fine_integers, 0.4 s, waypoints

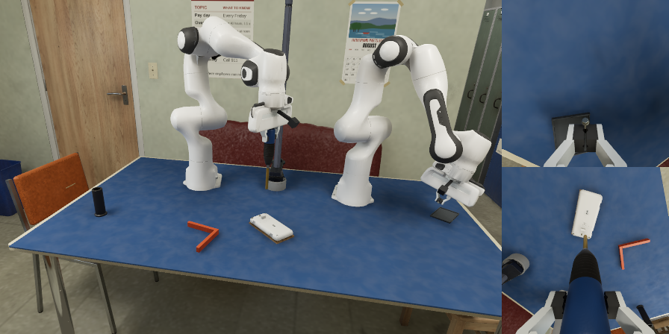R 382 3 363, 1 0 -100, 87 -50 1, 37. L 214 664 109, -4 -27 -96, -57 -78 25, 2. Camera 1489 128 681, -92 -16 -36, -18 98 2
38166,328,36307,27155,15726,97,3688,21412,66382,10906,27306,-8690,652,199

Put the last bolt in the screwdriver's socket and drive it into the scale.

38181,326,36423,27165,15730,98,2690,34621,57009,10863,23634,-11145,1913,312
